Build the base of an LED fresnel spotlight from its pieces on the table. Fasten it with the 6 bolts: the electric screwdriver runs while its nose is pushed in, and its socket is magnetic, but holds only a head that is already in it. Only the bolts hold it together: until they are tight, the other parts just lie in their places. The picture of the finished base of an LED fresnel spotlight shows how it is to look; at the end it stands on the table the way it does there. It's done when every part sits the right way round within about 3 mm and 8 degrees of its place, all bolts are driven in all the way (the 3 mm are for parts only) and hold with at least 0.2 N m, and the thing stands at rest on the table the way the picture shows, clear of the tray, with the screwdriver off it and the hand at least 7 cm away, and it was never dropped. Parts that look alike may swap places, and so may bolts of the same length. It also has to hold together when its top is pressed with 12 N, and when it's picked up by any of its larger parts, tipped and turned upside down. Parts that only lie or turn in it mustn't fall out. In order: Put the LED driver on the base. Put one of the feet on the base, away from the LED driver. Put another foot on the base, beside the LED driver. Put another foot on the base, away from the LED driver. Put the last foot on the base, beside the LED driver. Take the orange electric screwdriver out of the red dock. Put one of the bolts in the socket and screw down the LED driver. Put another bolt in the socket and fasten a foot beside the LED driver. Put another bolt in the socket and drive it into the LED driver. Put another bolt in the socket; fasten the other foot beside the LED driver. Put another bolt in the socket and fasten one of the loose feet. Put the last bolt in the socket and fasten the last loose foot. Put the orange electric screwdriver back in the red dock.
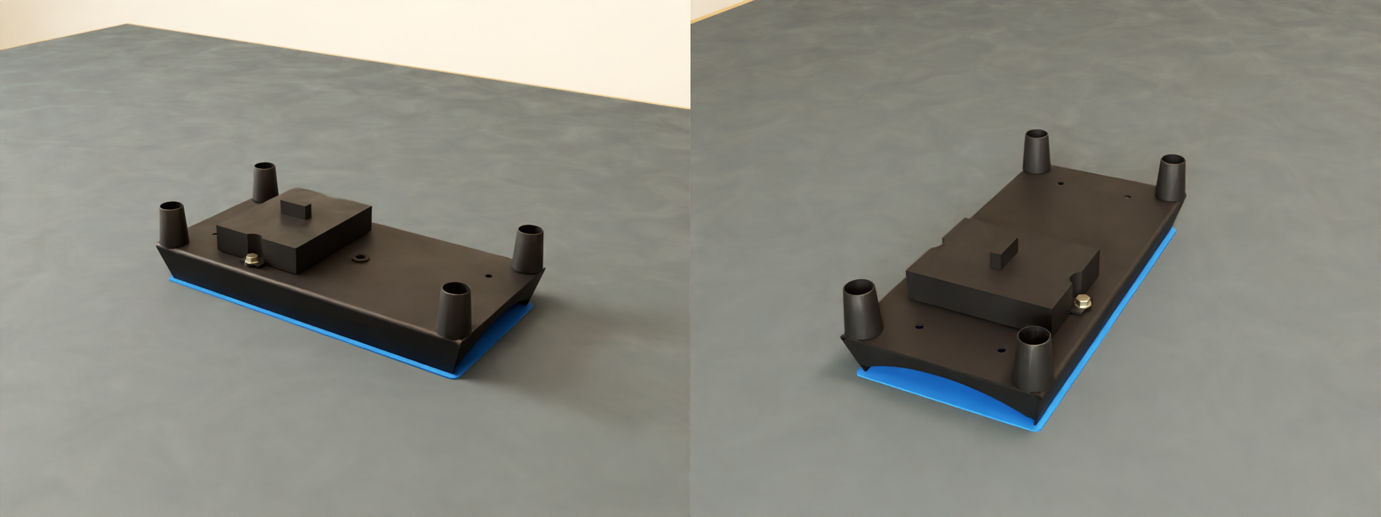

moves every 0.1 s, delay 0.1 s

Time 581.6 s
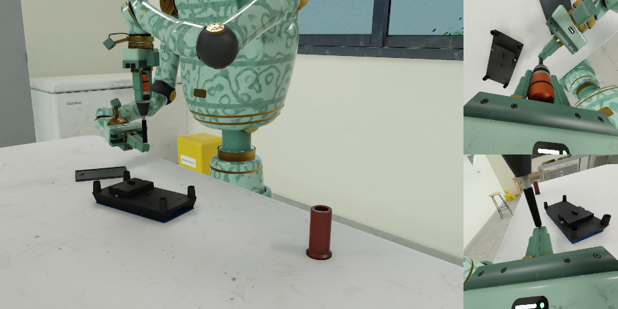C515 R443573550564522427425500434002e441547653 L443540550501600500533500594036e494504502

R500495500
R501495500
R501495500
hold
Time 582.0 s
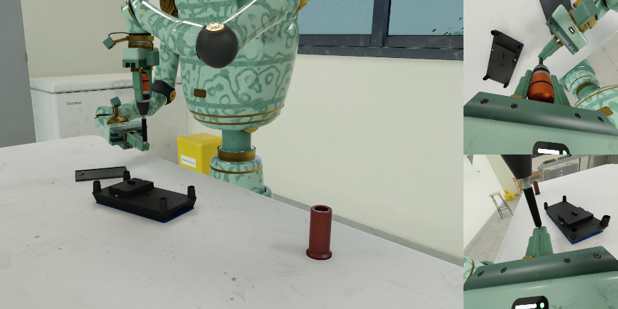C515 R443572550564523427425500434002e440547653 L443539550501600500533500594036e494504502

R500497501
R500497500499500499500
R500497500
R501496500498500498500
R501496500496500496500
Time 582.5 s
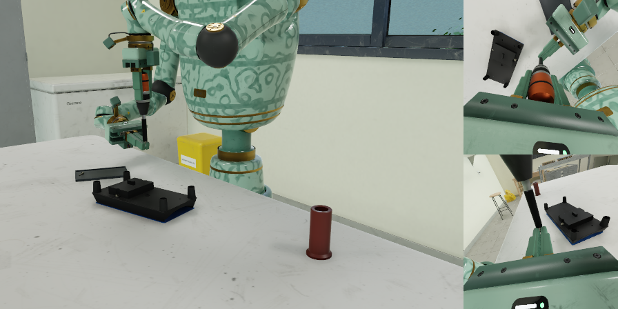C515 R443571550564522427425500434002e440547653 L443539550500600500533500594036e494504502

R501496499494500495500
R500497499494500495500e507501494
R500497499494500496500
R501498499495500496500
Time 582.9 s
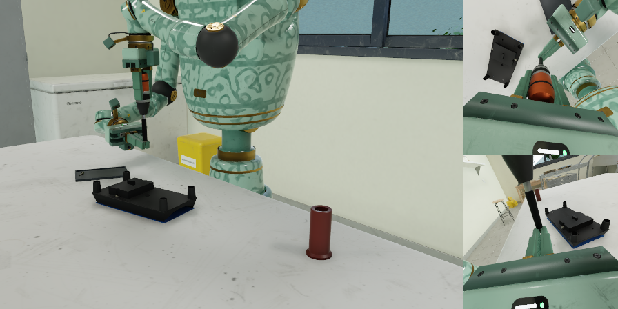C515 R443571549565513425424500434003e442547652 L443539550500600500533500594036e494504502

R501498500496500497500
R501499500
R501500500499499499500
R501499500499499499500
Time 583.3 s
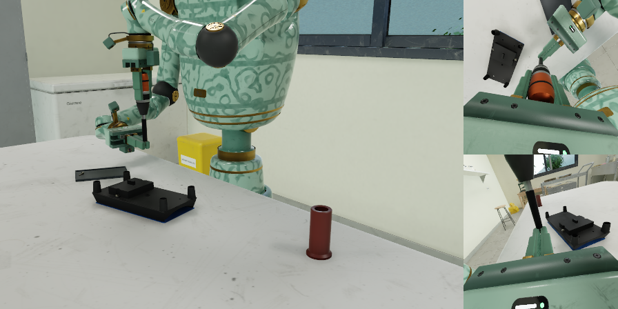C515 R443571549565507424424500435003e443547650 L443539550501600500533500594036e493504502

hold
hold
hold
hold
hold
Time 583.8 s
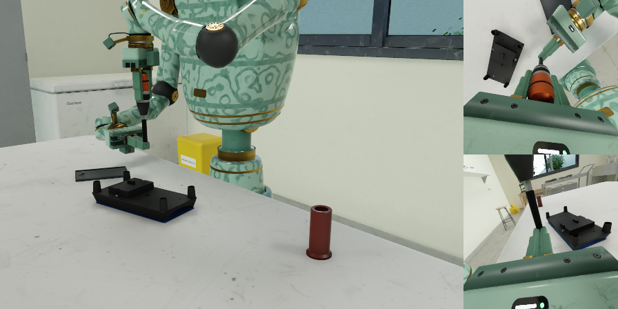C515 R443571549566506425425500434002e443547650 L443539550501600500533500594036e493504502

hold
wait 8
R500499500500500500514
R500499500500500500513
hold
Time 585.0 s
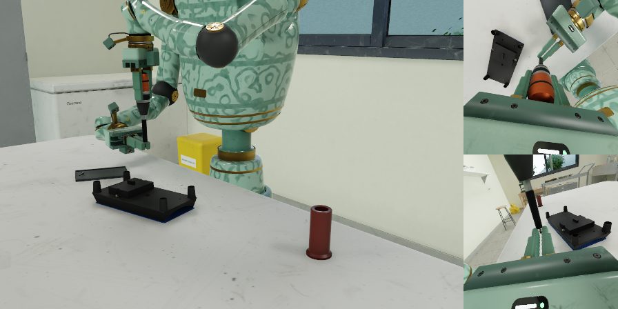C515 R443571549566507425425500434016e443547650 L444540550501600500534500594036e493504502

hold
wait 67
R499499502 L501497498
R497500504 L501493495
R493503509500500502500 L505488486e508494491
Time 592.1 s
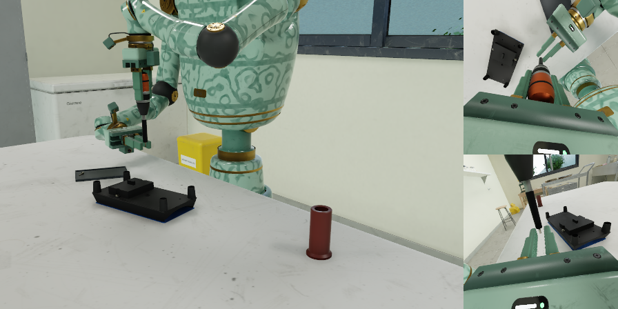C515 R443571550566506425425500434015e443547650 L444539550501600500533500594036e494504502

R490505512500500505503 L508484475
R485506513499498514503 L511486464
R480507512498496525493 L512491455
R474508510498493534500 L514495450
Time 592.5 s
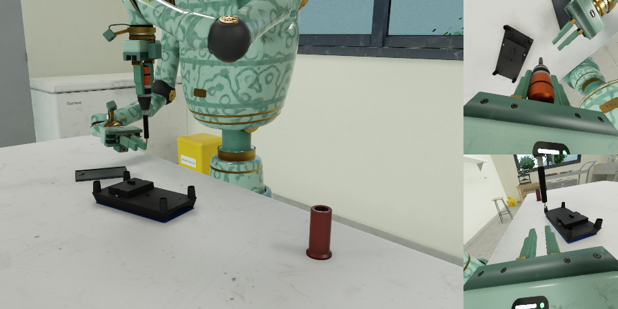C515 R437573554565516426427488433018e440547653 L447534537500600500533500594036e500500496

R472508508498490539500e479495503 L516499450
R470507507499486541500 L517503449
R469506506500483540500 L516506449
R467505505501480539500 L514507451e529510498
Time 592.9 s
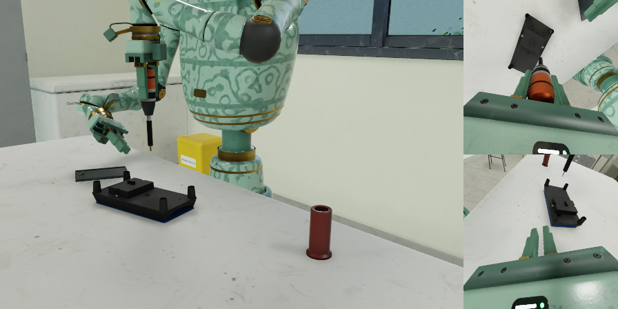C515 R425576558558550436457453423011e431544655 L453535516500600501534499594036e515500489

R467504504502478538500 L513509452
R467504503503476536500e475488483 L514512453
R468505502505474533500 L514515455
R468506501508471532500 L513518460
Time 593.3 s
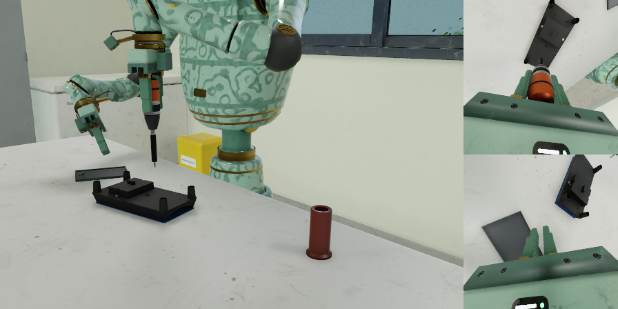C515 R411579559541580456513447416011e420539651 L459539495501600501534499594036e526505489

R468506502510470530500 L510521467
R470508502511469527500 L507519478
R472510502513468524500 L504513489e502513508
R477514502513472520500 L501506497
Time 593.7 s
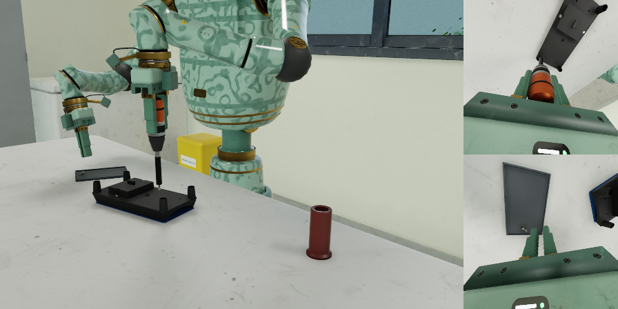C515 R398582560517597483567476430011e411533640 L463548483501600500534499594036e531511491

R483517501511477515500 L500502500
R491516501507485509500
R496511501504493505500
R499506501
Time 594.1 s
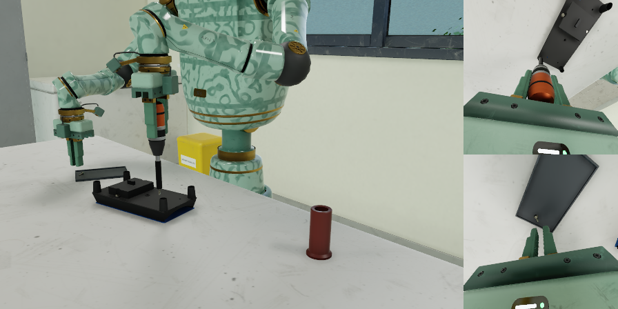C515 R391588560501600500587499451011e409529631 L463549482501600500534500594036e531513493

hold
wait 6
R500500501
hold
hold
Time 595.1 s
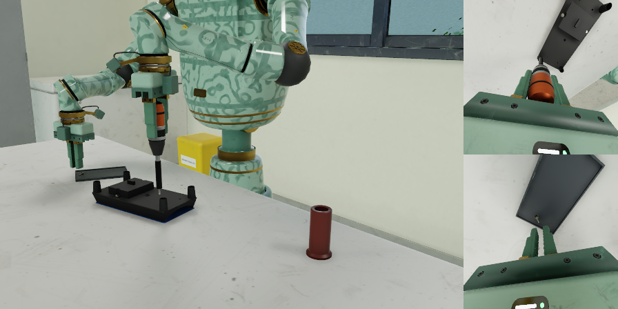C515 R391590561500600501587500451011e409529630 L463549482501600500534500594036e531513493

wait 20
L501499500
hold
L502500499
L504501499
L505502499
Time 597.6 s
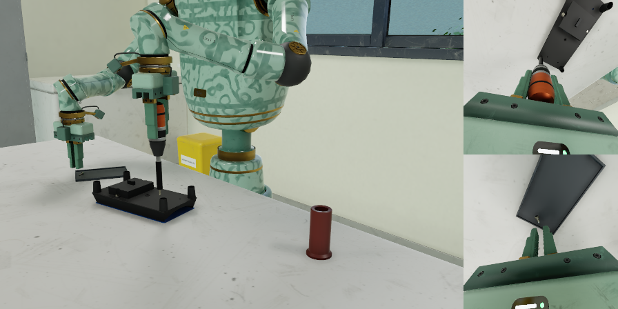C515 R391590561500600501587500451011e409529630 L463550482501600500533500594036e532513493

L504503499499500501500
L503503499
L503503500
L502503500
